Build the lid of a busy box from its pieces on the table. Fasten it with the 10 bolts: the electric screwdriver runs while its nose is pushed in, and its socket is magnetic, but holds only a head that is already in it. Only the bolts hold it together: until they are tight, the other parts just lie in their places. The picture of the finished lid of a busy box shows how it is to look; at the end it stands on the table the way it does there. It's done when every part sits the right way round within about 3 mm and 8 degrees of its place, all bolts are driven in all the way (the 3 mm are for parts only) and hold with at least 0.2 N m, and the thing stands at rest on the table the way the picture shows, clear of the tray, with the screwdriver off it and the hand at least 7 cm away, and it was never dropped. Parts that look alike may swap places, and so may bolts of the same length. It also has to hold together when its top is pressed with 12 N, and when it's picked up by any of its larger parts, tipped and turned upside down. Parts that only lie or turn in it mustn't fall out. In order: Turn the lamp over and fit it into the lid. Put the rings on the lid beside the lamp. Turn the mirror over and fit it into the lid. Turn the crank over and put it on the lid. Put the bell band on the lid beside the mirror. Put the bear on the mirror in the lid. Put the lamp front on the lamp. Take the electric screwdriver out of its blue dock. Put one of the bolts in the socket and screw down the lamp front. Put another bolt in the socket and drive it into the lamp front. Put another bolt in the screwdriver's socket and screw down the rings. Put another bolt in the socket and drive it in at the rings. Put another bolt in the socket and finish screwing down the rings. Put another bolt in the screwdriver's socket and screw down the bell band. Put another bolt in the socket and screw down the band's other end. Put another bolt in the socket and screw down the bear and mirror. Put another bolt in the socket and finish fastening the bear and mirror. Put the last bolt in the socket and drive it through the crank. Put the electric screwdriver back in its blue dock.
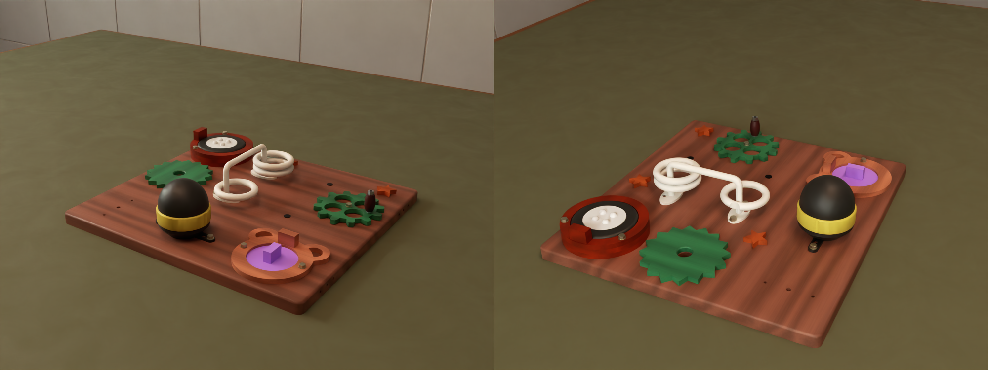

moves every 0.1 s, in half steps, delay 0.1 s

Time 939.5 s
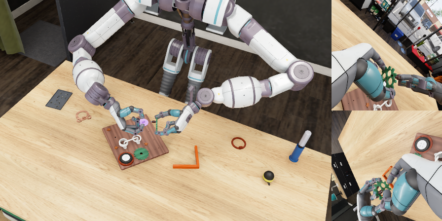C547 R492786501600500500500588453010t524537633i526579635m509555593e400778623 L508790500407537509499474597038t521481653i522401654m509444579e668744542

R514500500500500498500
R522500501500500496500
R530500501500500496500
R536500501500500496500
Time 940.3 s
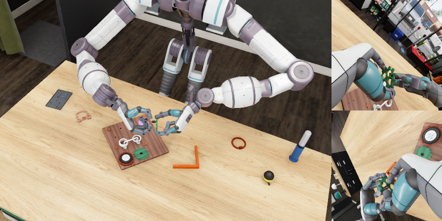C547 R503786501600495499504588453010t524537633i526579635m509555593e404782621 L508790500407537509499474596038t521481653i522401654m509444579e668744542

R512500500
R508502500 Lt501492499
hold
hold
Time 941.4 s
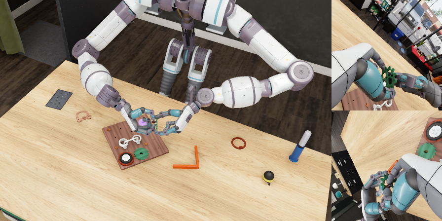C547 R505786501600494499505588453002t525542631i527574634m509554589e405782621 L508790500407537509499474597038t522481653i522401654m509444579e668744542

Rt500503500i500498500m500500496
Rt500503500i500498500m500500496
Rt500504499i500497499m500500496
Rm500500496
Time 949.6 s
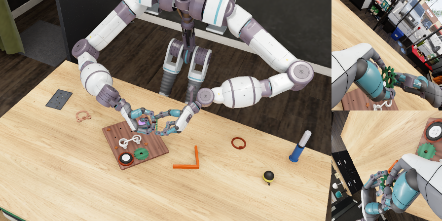C547 R505786501600494499505588453000t525545633i528572635m509556579e405782621 L508790500407537509499474596039t521482653i521400654m509444579e668744542

Lt500501500
Lt500504500i500497500
Lt500509500i500493500m500501505
Lt500510500i500489500m500502509
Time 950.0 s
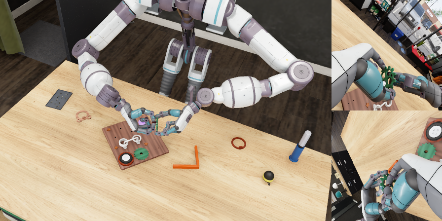C547 R505786501600494499505588453000t525545633i528572635m509556579e405782621 L508790500407537509499474597044t521485653i521397654m509444579e668744542

Lt500508500i500493500m500502509
Li500498500m500500507
Li500501500m500499505
hold
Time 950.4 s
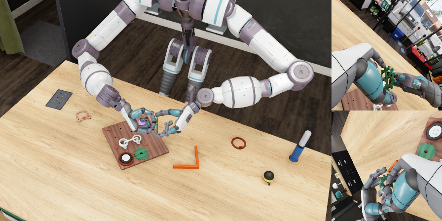C547 R505786501600494499505588453000t525545633i528572635m509556579e405782621 L508790500407537509499474597056t521494653i521389654m509446590e668744542

Lm500500502
hold
Lm500500501
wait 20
Rt502505498
hold
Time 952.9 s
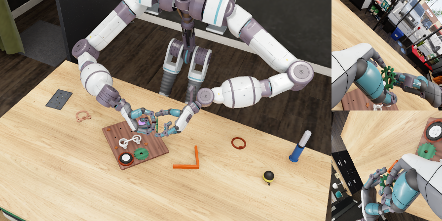C547 R505786501600494499505588453000t525545633i528572635m509556579e405782621 L508790500407537509499474597056t521494653i521389654m509446593e668744542

hold
hold
hold
Rt500504498
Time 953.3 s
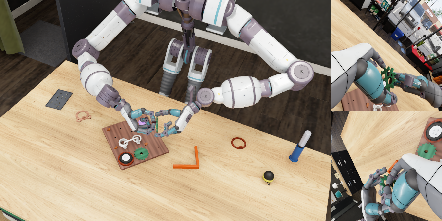C547 R505786501600494499505588453000t526545633i527572635m509556579e405782621 L508790500407537509499474597056t521494653i521389654m509446593e668744542

hold
hold
hold
hold
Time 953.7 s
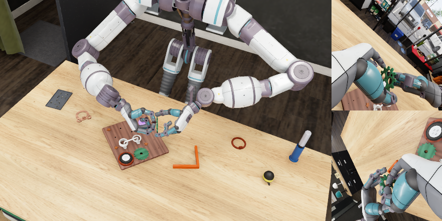C547 R505786501600494499505588453000t526545633i527572635m509556579e405782621 L508790500407537509499474597056t521494653i521389654m509446593e668744542

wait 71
Rt500504498
hold
hold
hold
hold
hold
hold
hold
hold
hold
hold
hold
hold
hold
hold
hold
hold
hold
hold
hold
hold
hold
hold
L502498500
L508494498
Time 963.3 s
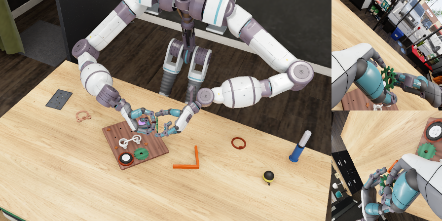C547 R505786501600494499505588453000t525545632i527572635m509556579e405782621 L508790500407537509499474596056t521494653i521389654m509446593e668744542

L518484499
L530474497
L540466495
L546462494
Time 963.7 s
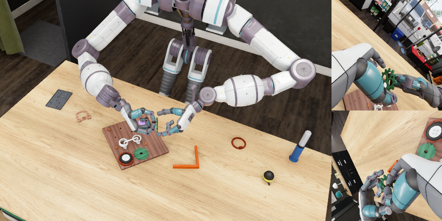C547 R505786501600494499505588453000t525545632i527572635m509556579e405782621 L511788500407537509499474596056t521494653i521389654m509446593e671741544

L544464496
L540470495
R500500500 L528480497
L518488497
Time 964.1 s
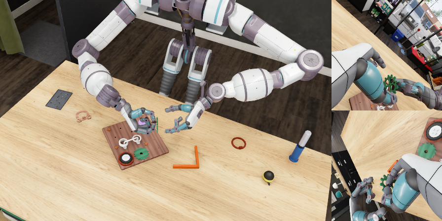C547 R505786501600494499505588453000t525545632i527572635m509556579e405782621 L520780499407537509499474597056t521494653i521389654m509446593e678732550

L508494498
hold
hold
hold
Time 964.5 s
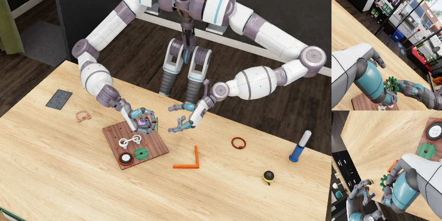C547 R505786501600494499505588453000t525545632i527572635m509556579e405782621 L523779499407537509499474597056t521494653i521389654m509446593e680730551

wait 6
Lt500502501i501498501m500500505
Lt500508501i504491501m499496525
Lt500514500i507486500m497469550
Lt501515498i507489499m497442551
Lt501510498i505491498m499433531
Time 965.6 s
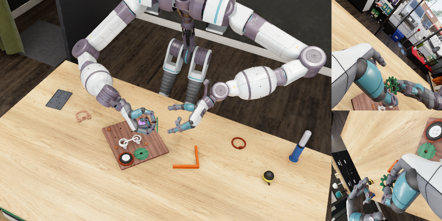C547 R505786501600494499505588453000t525545632i527572635m509556579e405782621 L523779499407537509499474597074t521503654i525379655m507439624e680730551

Lm500462511
Lm500479500
hold
hold
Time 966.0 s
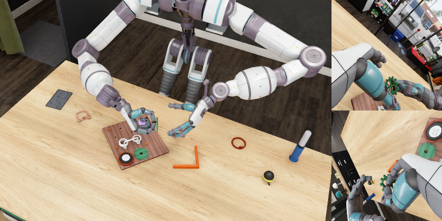C547 R505786501600494499505588453000t525545632i527572635m509556579e405782621 L523779499407537509499474597119t522513652i530371653m506373655e680730551

hold
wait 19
R498500500 L504502498500498500500t500493501i500507501m500504500
R494502502 L510506492500496498500t500489501i500511501m500508500
R484504503 L521512485502490494500t500488501i500512501m500510501
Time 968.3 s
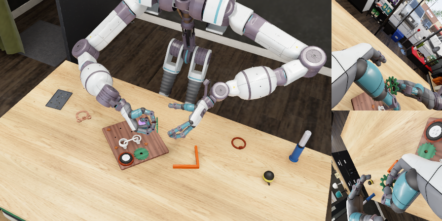C547 R505786501600494499505588453000t525545632i527572635m509556579e405782621 L523779498407537508498474596114t522509653i530375654m505372654e680730552

R472508503 L533518475504482490500t500489500i500510500m500510500e506486504
R466512507496494504500 L547524468506476486500t499490500i500510500m500510500
R466516511492486510500 L557526460507470482500t499490500i500510500m500511500
R467520517488480514500 L564534456509468478500t500494500i500505500m500511500
